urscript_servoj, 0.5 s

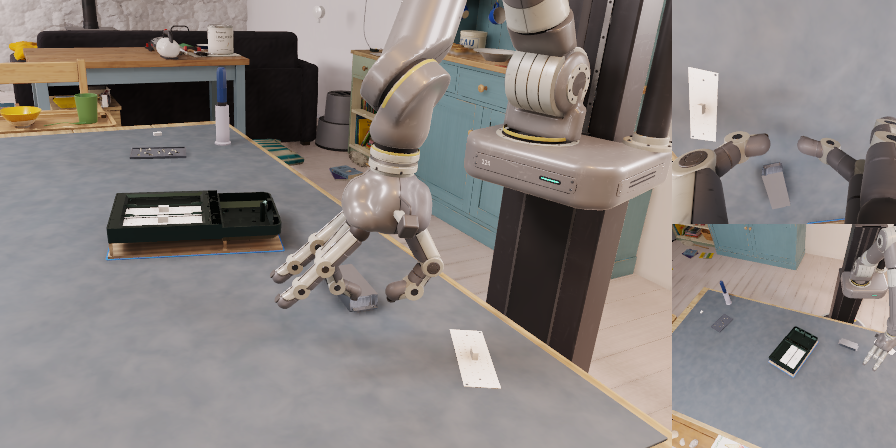R joints 4 29 16 113 -28 43 49, 565 70 94, 6 -4 -100, 80 -59 7, 32, tips 0 -29 158, 30 119 162, 0 27 161, -30 123 159. Torso joints 705. Base. Camera 1119 553 490, -65 -66 -37, -72 69 5
servoj([0.0646, 0.5095, 0.2714, 1.9731, -0.4946, 0.7476, 0.8498])
rq_move(202)
set_thumb([0.000, -0.029, 0.158])
set_index([0.030, 0.119, 0.162])
set_middle([0.000, 0.027, 0.161])
set_ring([-0.030, 0.123, 0.159])
set_torso([0.705])
set_base([0.000, 0.000, 0.0000])

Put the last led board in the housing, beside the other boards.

servoj([-0.1166, 0.4784, 0.1593, 2.0371, -0.4312, 0.7384, 1.4393])
rq_move(201)
set_index([0.030, 0.124, 0.157])
set_middle([0.000, 0.026, 0.160])
set_ring([-0.030, 0.125, 0.157])
set_base([0.000, 0.000, 0.0001])
